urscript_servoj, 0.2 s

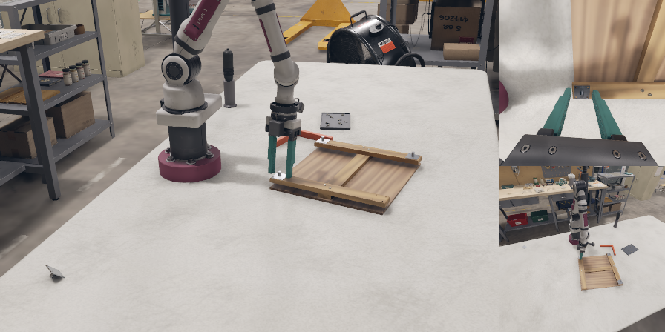R joints 2 27 135 -28 25 120, 268 -43 805, -4 -13 -99, 95 -31 0, 41. Camera 624 -1317 1419, -30 86 -41, 95 31 -4
servoj([0.0361, 0.4753, 2.3539, -0.4915, 0.4331, 2.0928])
rq_move(125)

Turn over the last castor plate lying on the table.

rq_move(116)
